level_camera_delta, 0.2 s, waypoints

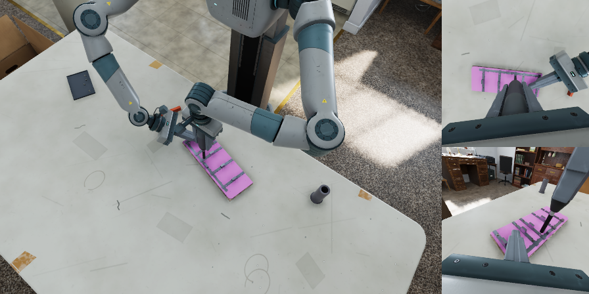R -55 1025 577, 86 50 -10, -11 0 -99, 0. L -36 906 499, 1 100 1, -80 0 60, 37. Base. Camera 1056, 3 88 47, 100 -3 0

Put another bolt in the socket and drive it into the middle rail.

R500506501500500500500 L500502500500500500463 B500500500
